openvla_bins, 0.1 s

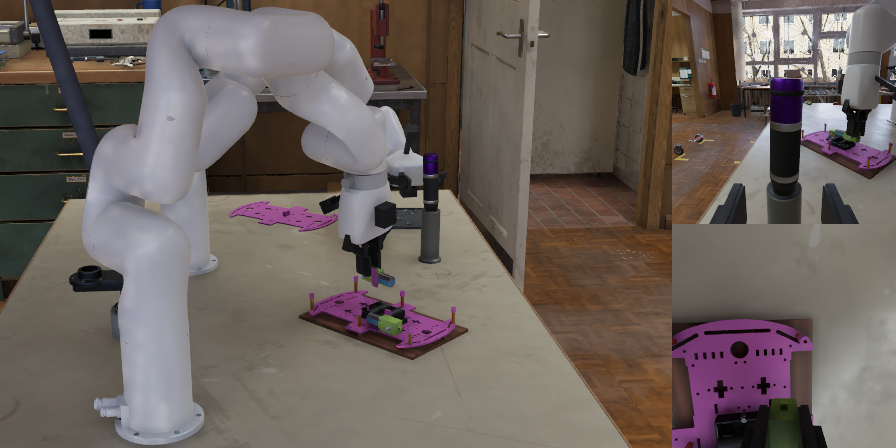R 58 63 1813, 4 91 42, 69 -33 65, 18. L 179 -87 2135, 19 30 -94, -98 7 -18, 52. Camera 709, 0 -95 -30

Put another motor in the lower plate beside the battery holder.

128 133 130 128 128 128 23 128 128 128 128 128 128 148
